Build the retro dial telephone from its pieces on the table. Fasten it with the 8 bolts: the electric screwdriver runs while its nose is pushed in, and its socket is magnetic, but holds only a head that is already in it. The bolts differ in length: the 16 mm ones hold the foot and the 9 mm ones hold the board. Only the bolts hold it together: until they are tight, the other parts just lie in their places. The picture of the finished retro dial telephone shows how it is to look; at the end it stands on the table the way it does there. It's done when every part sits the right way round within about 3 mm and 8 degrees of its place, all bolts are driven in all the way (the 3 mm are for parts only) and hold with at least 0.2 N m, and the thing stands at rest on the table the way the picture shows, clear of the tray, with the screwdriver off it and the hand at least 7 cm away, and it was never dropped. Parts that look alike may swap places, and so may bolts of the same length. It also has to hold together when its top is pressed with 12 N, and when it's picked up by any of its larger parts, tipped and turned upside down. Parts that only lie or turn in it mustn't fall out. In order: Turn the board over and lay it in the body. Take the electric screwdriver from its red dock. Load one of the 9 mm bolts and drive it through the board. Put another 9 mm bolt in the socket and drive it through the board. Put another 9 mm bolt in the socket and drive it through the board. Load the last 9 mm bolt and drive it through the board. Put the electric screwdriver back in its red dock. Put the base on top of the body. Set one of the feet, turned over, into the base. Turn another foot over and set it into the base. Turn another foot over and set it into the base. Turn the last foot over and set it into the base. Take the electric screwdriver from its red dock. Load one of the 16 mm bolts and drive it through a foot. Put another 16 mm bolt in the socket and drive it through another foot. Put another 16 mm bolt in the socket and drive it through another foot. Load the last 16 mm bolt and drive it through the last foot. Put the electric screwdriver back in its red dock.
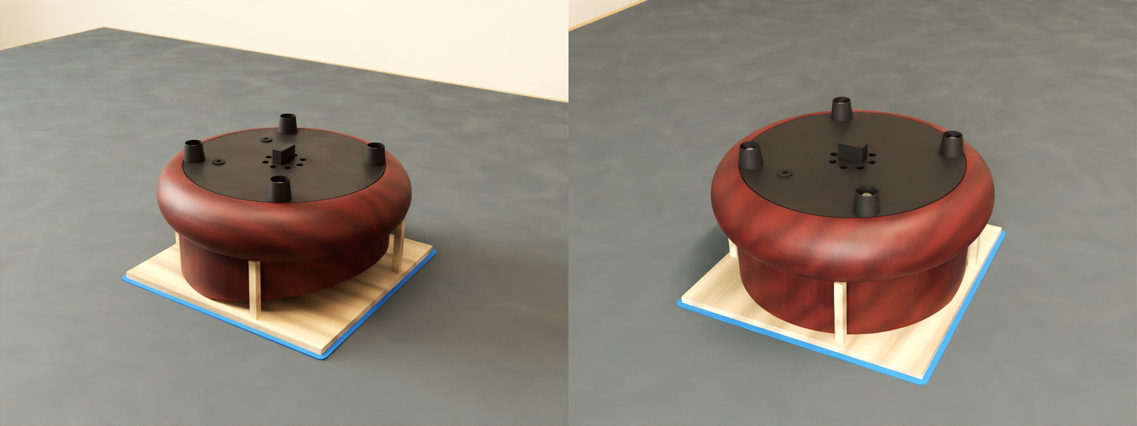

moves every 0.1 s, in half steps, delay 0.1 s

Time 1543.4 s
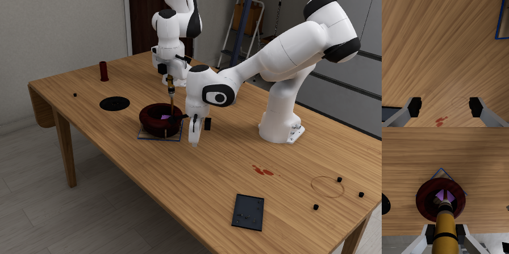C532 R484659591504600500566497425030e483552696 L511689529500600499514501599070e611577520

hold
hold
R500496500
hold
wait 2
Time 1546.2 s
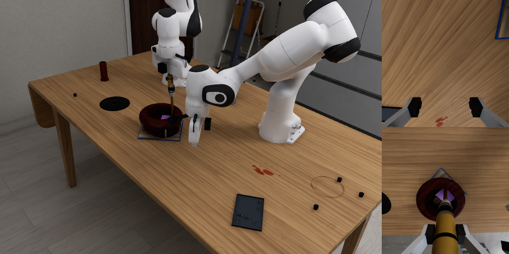C532 R484658591504600500566497425030e483552696 L511689529500600499514501599070e611577520

R500496500
hold
R500496500
hold
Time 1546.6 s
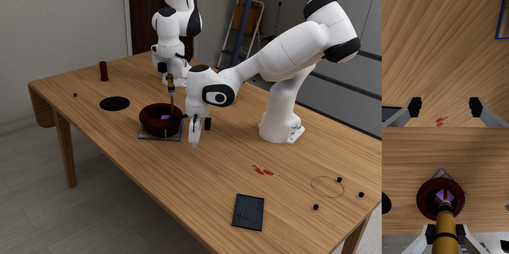C532 R484657591504600500566497425030e483552697 L511689529500600499514501599070e611577520

R500496500
R500496500
hold
hold
hold
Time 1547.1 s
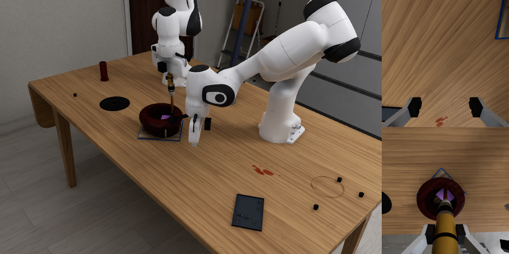C532 R484657591504600500566497425030e483551697 L511689529500600499514501599070e611577520

hold
hold
hold
hold
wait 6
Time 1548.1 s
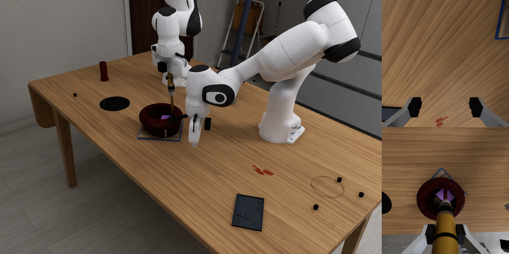C532 R484657591504600500566497425030e483551697 L511689529500600499514501599070e611577520

hold
hold
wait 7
R497496500
R495494496
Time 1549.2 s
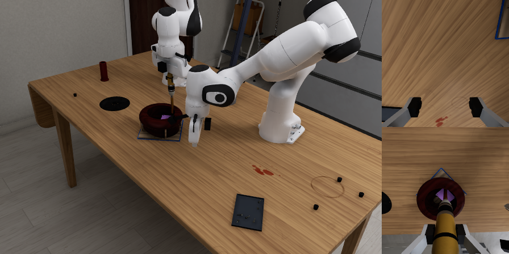C532 R484657591504600500566497425030e483551697 L511689529500600499514501599070e611577520

R487494490501500502500
R481494484
R473496480500500503500
R470496477
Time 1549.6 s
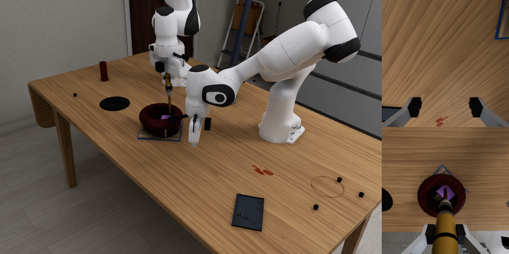C532 R481656589504600501566498425030e483552695 L511689529500600499514501599070e611577520

R469498476497500502500
R469498476
R466496475500500503500
R466496475500500503500
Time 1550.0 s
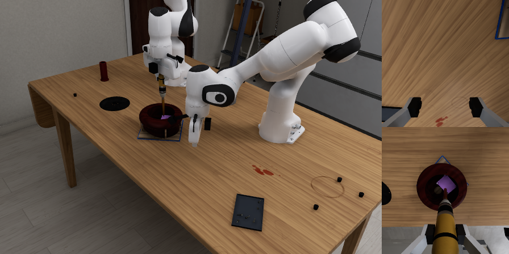C532 R474656584502600500566498425030e480553692 L511689529500600499514501599070e611577520

R468498477498500504500
R469498478
R478498484
R488496491
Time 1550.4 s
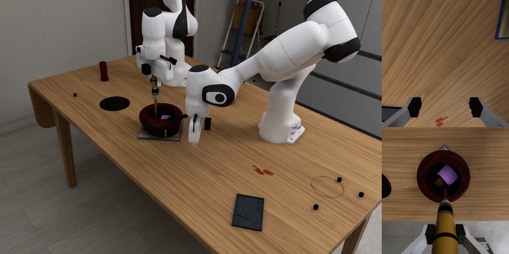C532 R467655579500600499566499425030e477554688 L511689529500600499514501599070e611576520

R499498498
hold
hold
hold
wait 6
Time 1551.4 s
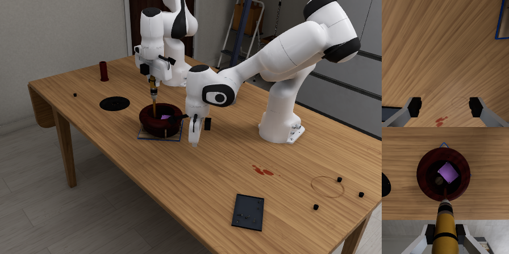C532 R467655579500600499566499425030e477555687 L511689529500600499514501599070e611577520

hold
hold
hold
hold
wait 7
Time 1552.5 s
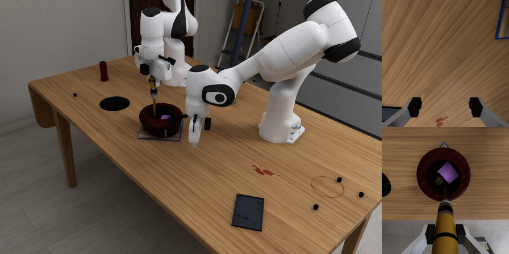C532 R467655579500600499566499425030e477555687 L511689529500600499514501599070e611577520

hold
hold
hold
hold
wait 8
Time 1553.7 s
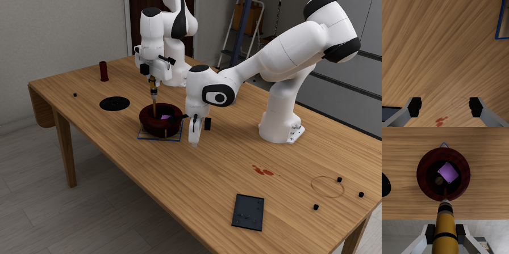C532 R467655579500600499566499425030e477555687 L511689529500600499514501599070e611577520

hold
hold
hold
hold
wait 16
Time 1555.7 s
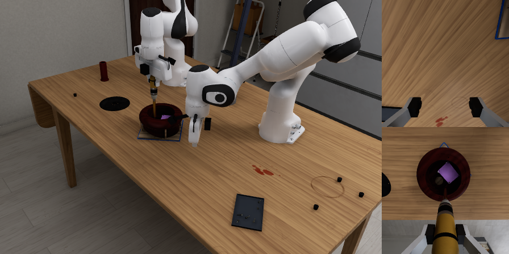C532 R467655579500600499566499425030e477555687 L511689529500600499514501599070e611577520

hold
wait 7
R500486500
R500470500
R500458500
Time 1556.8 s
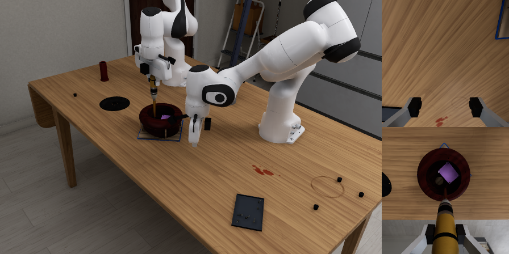C532 R467655579500600499566500425030e477555687 L511689529500600499514501599070e611577520

R500458500
R494456509 L491496514
R486456521 L476490535e482502496
R471458542 L460480560
